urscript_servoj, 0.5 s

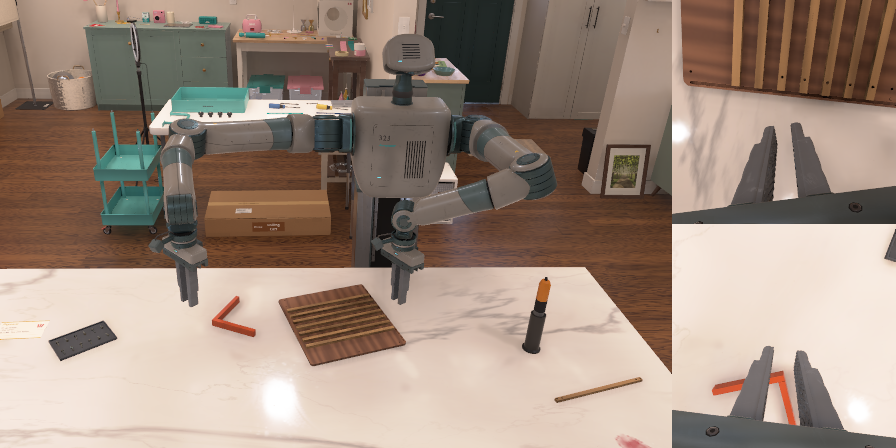R joints 107 72 -117 86 -84 79 58, 563 -604 888, 0 0 -100, -71 -70 0, 24. L joints 96 9 -113 113 -93 67 47, 460 -35 821, 0 0 -100, -84 -54 0, 17. Torso joints 665. Base. Camera 1879 -301 1775, -89 5 -45, 4 100 3
servoj([1.8595, 1.2515, -2.0506, 1.4982, -1.4722, 1.3723, 1.0041]) # right
rq_move(206) # right
servoj([1.6816, 0.1510, -1.9784, 1.9741, -1.6313, 1.1702, 0.8203]) # left
rq_move(220) # left
set_torso([0.665])
set_base([0.000, 0.000, 0.0000])

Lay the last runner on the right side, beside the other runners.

servoj([1.8601, 1.2517, -2.0506, 1.4994, -1.4725, 1.3730, 1.0050]) # right
servoj([1.7009, 0.2010, -1.9798, 2.0300, -1.6496, 1.1750, 0.9223]) # left
rq_move(206) # left
set_base([0.000, 0.000, -0.0001])
